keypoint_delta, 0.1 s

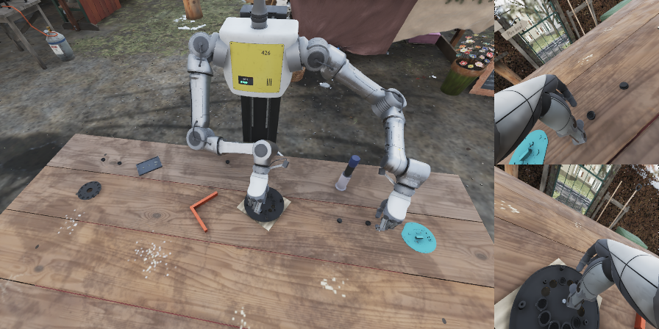R 38 816 441, 8 99 -13, -38 -9 -92, 17, tips 16 27 122, 17 74 124, 7 47 81, -11 43 71. L 483 834 376, -14 99 -3, 38 9 92, 18, tips 16 -27 122, 17 -75 124, 7 -47 80, -10 -44 71. Base. Camera 870, -2 78 63, 100 2 0

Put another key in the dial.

R500500500t500500500i500500500m500500500r500500500 L491507504503501504499500496t500500500i500500500m500500500r500500500 B500500500
